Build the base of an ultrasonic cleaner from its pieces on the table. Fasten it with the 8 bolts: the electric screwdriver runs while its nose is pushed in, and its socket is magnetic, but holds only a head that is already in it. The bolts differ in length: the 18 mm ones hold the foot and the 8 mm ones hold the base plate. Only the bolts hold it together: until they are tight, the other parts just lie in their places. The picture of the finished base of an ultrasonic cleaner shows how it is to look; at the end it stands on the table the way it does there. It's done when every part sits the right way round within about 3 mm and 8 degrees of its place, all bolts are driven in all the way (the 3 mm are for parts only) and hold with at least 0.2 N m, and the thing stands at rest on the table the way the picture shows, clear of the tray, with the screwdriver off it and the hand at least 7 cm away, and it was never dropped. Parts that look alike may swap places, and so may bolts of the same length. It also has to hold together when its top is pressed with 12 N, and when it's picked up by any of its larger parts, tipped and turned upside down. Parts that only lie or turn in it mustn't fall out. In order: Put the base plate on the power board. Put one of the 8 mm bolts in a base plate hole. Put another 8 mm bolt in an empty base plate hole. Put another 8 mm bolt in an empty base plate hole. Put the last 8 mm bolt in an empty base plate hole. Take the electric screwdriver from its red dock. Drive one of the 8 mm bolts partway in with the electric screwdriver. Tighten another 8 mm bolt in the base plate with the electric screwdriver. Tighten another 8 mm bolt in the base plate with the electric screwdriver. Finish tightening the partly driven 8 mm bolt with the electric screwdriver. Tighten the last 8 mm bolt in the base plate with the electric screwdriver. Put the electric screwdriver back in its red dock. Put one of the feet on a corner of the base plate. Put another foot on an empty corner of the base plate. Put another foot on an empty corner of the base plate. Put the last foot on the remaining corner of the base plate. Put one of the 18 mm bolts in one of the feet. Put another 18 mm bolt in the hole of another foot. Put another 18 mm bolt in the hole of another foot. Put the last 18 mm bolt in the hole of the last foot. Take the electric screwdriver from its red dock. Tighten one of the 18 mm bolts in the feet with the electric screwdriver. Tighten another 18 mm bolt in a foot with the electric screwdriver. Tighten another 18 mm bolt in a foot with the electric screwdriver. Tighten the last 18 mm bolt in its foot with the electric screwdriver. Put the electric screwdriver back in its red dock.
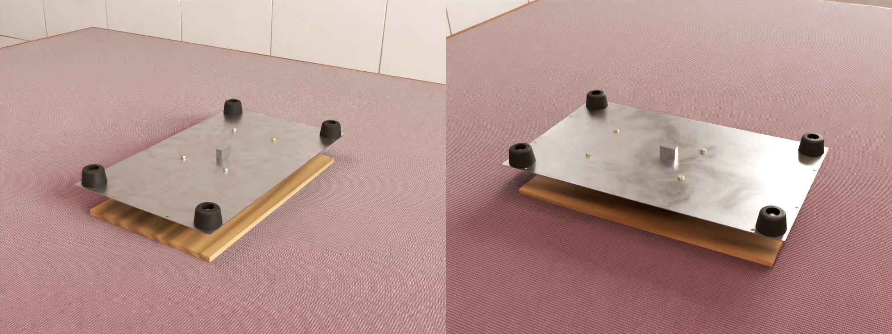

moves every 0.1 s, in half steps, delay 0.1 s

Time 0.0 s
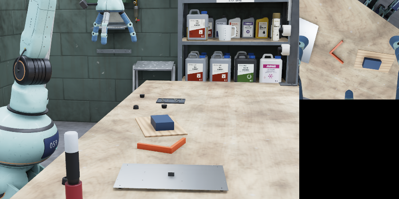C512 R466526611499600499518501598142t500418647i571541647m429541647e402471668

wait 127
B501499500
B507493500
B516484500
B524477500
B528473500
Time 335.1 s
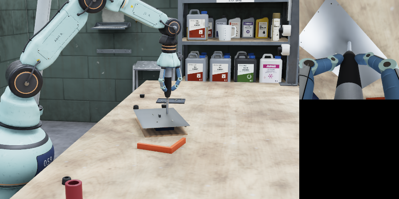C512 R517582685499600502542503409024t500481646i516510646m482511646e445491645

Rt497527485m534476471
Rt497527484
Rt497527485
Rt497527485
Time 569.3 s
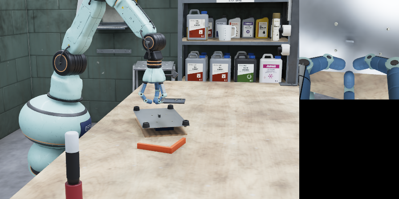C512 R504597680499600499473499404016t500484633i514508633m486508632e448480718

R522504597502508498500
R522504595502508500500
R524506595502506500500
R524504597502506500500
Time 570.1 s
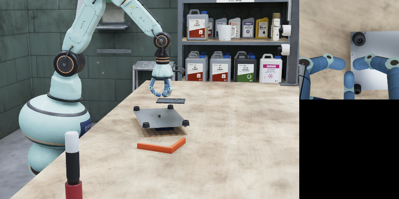C512 R514599722500600498462498407016t500484633i514508633m486508632e449478731

R524510597502506500500
R522514597502508498500
R522516599502508498500
R522516597502506500500
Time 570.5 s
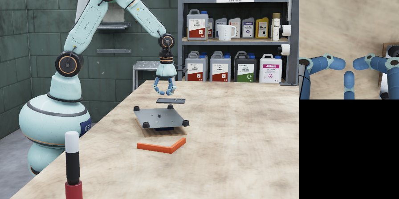C512 R519602744500600498457498410016t500484633i514508633m486508632e454481737

R522518593502506500500
R522520595502506500500
R524522595502508500500
R522522593502508500500
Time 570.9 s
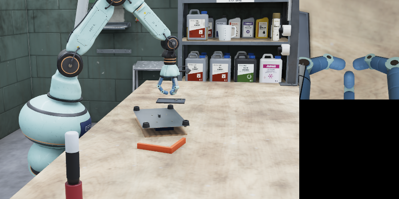C512 R524606765500600498453499412016t500484633i514508633m486508632e462486745

R522520595502506498500
R522518595502506498500
R522518595502506500500
R520516585502506500500
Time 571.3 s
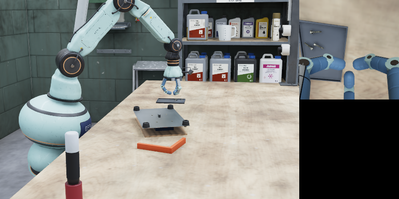C512 R529610786500600499448499414016t500484633i514508633m486508632e468494755

R517514573502506498500
R510510552
R505506532500502500500
R503502514
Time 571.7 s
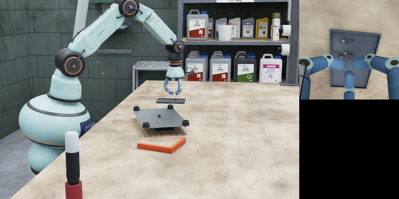C512 R532613798500600499446499416016t500484633i514508633m486508632e471499761

R502500504
hold
hold
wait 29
R502506500
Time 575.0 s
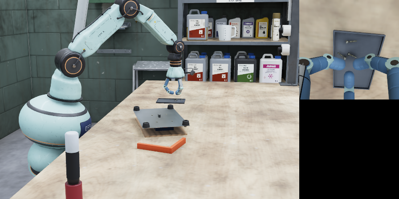C512 R532613798500600499446499416016t500484633i514508633m486508632e472499761

R504516502
R506526502500502500500
R508530500
R506530500
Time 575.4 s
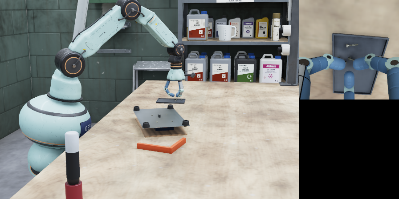C512 R533617798500600499445499417016t500484633i514508633m486508632e474502762

R502526500
R502516500
R500508500
hold
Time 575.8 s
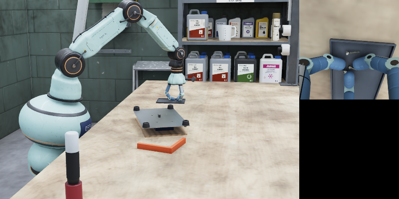C512 R533621798500600499445499417015t500485632i514508633m486508632e475504763

R500502500t500499500
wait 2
R500502500
Rt500504501i496498500m504498500
hold
Rt500504500i496498500
Rt500504500i496497500m504498500
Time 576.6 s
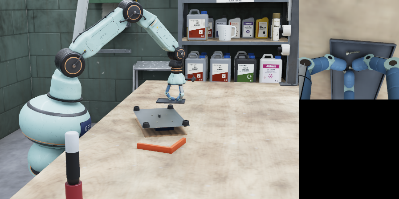C512 R533621798500600499445500417009t500488632i511506633m489506632e475504763

Rt500504500i496497500m504498500
Rt500504500i496498500m504498500
Rt500499500i499500500m500499500
Rt500501499i497499498m502498498
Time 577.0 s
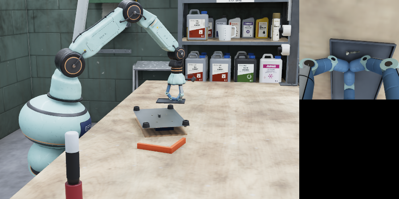C512 R533621798500600499445499417002t500491633i507504633m492505633e475504763

Rt500503497i495497496m505497496
R500500500
R500496500t500503498i497498497m504498497
R500492500m504498498
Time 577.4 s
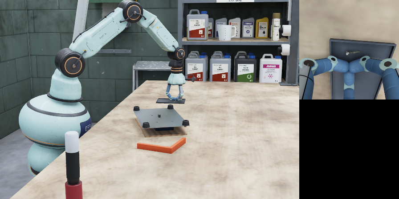C512 R533621798500600499445499417001t500491632i507504632m493504632e475504763

R500488500t500504498i496498497m504498497
R500482500
R500478500i496497497
R502478500t500503498m504497497
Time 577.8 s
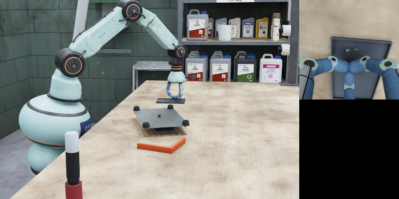C512 R533617798500600499445499417001t500492632i507504632m493505632e474502762

R502482500
hold
R500498500
hold
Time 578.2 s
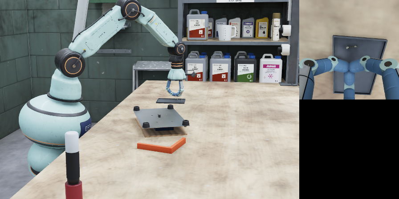C512 R534615798500600499445499417001t500492632i507504632m493504632e473501762

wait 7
R498496492
R495490480500502500500
R490486460502504500500
R487488439500506500500
R483492423500508500500
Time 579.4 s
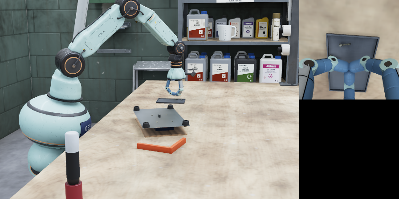C512 R532613792501600500443500418001t500492632i507504632m493504632e471497757

R478498413500508500500
R476506411500508500500
R476516413498508500500
R479526427498506500500
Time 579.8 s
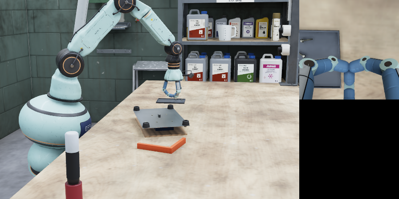C512 R527614771501600500438500422001t500492632i507504632m493504632e467491748

R484536445500504500500
R490534466
R495526484498502500500
R498516496i497497498
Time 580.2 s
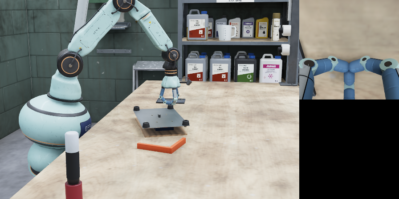C512 R524620763501600500436500423001t500492632i507504632m493504632e469492745

R500510500
hold
hold
Rt500501499i499499499m502499499
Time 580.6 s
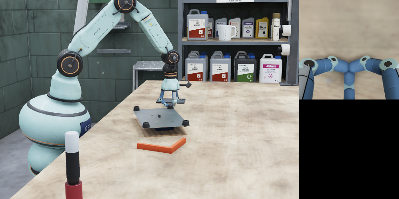C512 R524622762501600499436500423001t500492632i507504632m493504632e470493745

Rt500499500i501500500m499500500
Rt500497500i502501500m498501500
Rt500495500i504502500m496503500
Rt500494500i506504500m494504500
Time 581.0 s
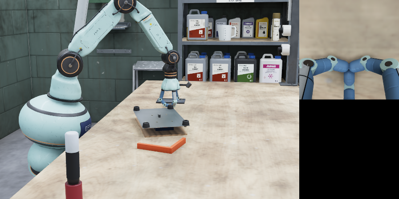C512 R524622762501600499436500423004t500490632i508504632m492505632e470493745

Rm495503501
Rt500497501
Ri502501501
hold
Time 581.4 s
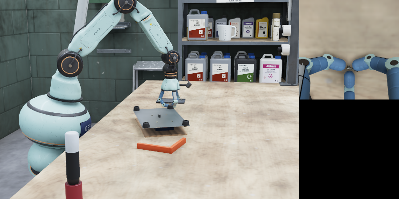C512 R524622762501600499436500423015t500484632i514508632m487508632e470493745

hold
R500498500m499500501
R500494500t500502500i498499500m501499500
R500488500500490502500t500502499i498499499m502499499
R502484500498480502500t500504498i495497497m505497497
R502486502498466504500t500504498i495497497m506497497
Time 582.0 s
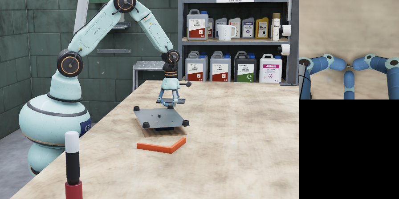C512 R524620762500600499440499420013t500486632i513507632m488507632e469492745

R502490502496452506500
R504494502496442506500t500499502i502501502m498501502
R504496502496436508500t500498502
R502496502496432508500
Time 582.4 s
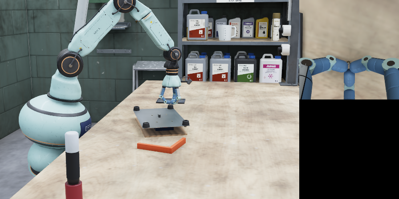C512 R525618763496600495479494402008t500488632i510506631m490506632e470493746

R502496502496432510500
R502496502496432510500
R504498502498434510500
R502498502499434512500
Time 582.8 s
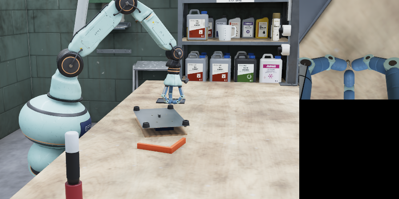C512 R525617763493599490525492403011t500487633i512507632m488507632e471495748

R504498502501434514500
R504496502501434514500
R504496502501434516500
R502498502501434516500
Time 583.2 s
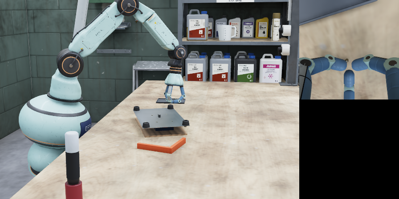C512 R526616763488598485569497428011t500487633i512507632m488507632e473497750

R502498502503434516500
R502498502505434518500
R504498502505434520500
R504498502505436520500
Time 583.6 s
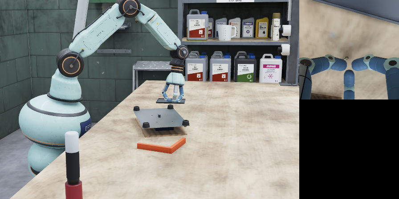C512 R526616763484597480595510469011t500487633i512507632m488507632e475499752

R504496502505436520500
R502496502505436520500
R502496504507436522500
R504496504507436524500
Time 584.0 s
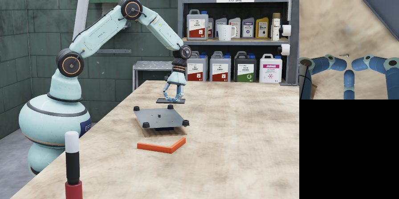C512 R527615763479595475595525518011t500487633i512507632m488507632e477502753

R504498502507436524500
R502498502509440522500
R502498502509450520500
R502498502507464514500
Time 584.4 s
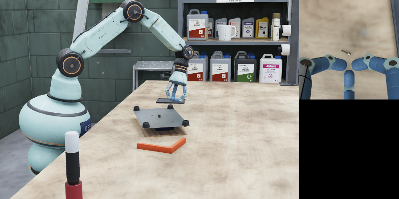C512 R527614764476592471572537558011t500487633i512507632m488507632e478504755

R502500500502476510500
R500500500500488506500
R500500500500496502500
hold
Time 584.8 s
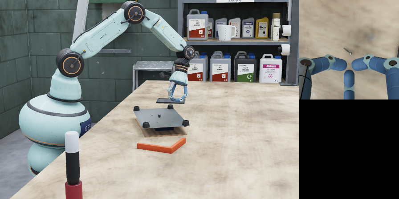C512 R528614764474591468559541570011t500487633i512507632m488507632e479505756

hold
hold
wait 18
R496504498
R490512496500498500500
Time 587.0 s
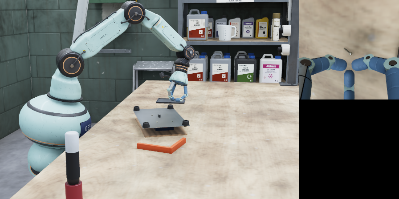C512 R527614764474591468559541570011t500487633i512507632m488507632e479505756

R484520495
R482524495500498500500
R488524497
R494522496
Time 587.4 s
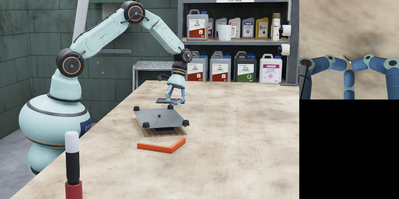C512 R524619763475591468558541570011t500487633i512507632m488507632e479505756

R498516498
R500510500
R500504500
Ri500501501
Rm500501501
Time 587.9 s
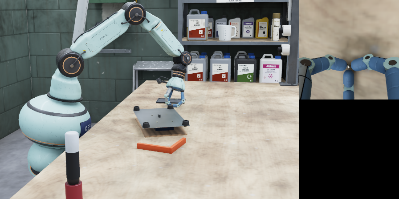C512 R524621763475592468558540571010t500487633i512506632m488506632e480506756

hold
Ri500502502
Rm500502502
hold
R500504498t500504500i497500501m503500501
Rt500505500i496499500m504498500
Rt500505500i496498500m504498500
Rt500505500i496498500m504498500
Rt500499500i496498501m504498501
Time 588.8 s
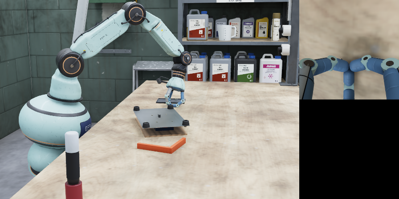C512 R524621762475592468558540571002t500491633i508504632m492504632e480506756

Rt500501499i499500499m501500499
Rt500502498i497499497m504498497
Rm503499497
hold
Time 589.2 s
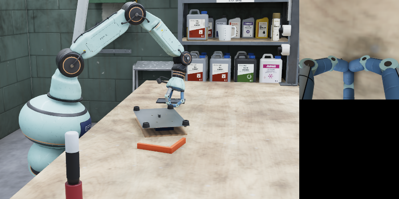C512 R524621762475591468558540571001t500491632i508504632m493504632e480506756

hold
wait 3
R498500500
R498498500
R500496500
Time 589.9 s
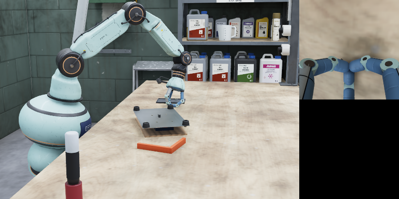C512 R524621762475591468558540571001t500492632i508504632m493504632e479506756

R500492500m503498497
R500490500
R500490500i497498498
R500488500
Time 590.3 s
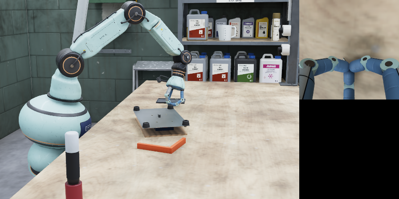C512 R524619762475591468558541570001t500492632i508504632m493504632e479505756

R500488500
hold
R500498500
hold
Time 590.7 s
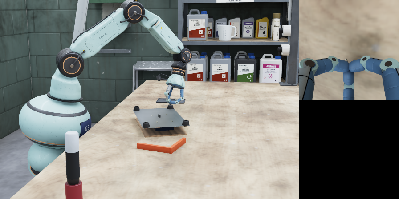C512 R524618762475591468558541570000t500492632i507504632m493504632e478504755

hold
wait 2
R500496500t500504498i495497496m505497497
R500488500t500505497i494496495m506497496
R500482500
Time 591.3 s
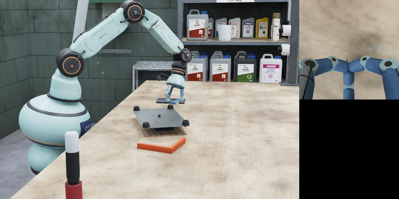C512 R524616762475591468558541570000t500492632i507504632m493503632e478504755

R500482500
R500488500
R500494500
hold
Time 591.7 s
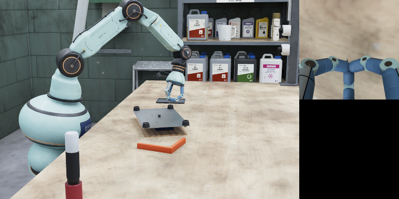C512 R524614762475591468558541570000t500492632i507504632m493503632e477502755

hold
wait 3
R500498496t500504498i495497497m505498497
R501494488502500498500t500503498i496497497m504498497
R503486474506500496500t500502499i497498498m503499499
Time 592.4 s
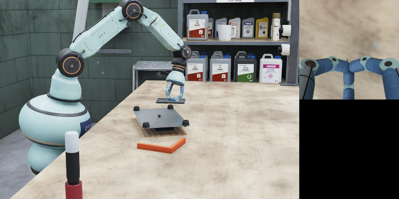C512 R524613761476592469559539571000t500492633i507504632m493504632e476502754

R502476454508500494500
R503466436510500494500t500501499i498498498m502499499
R504458422510500492500
R506454414512500489500i498499499
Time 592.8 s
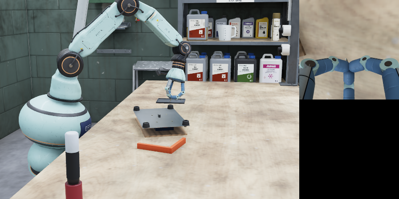C512 R525606748480595475560532573000t500492633i508503632m493504632e471494745

R506454408514500489500m501500499
R508460404514500489500
R508472402511500487500t500501499
R505482398511500487500i499499499
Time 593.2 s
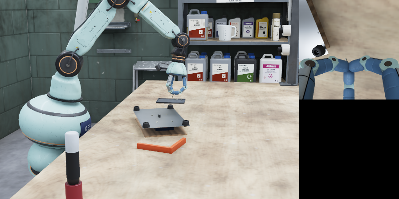C512 R526598725490599486563517576000t500492633i507503632m493504632e462486734

R505490398513500487500
R508496400513500487500
R507500398513500487500
R506502400514500489500i499500499
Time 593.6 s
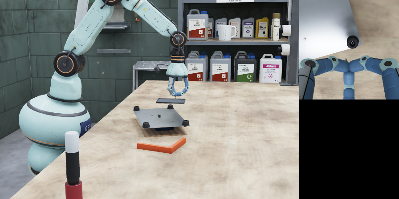C512 R528597706497600496563505577000t500492633i507503632m493504632e459485725

R505500396513502487500
R507500394513502487500
R507500396513500487500
R507502398513500487500
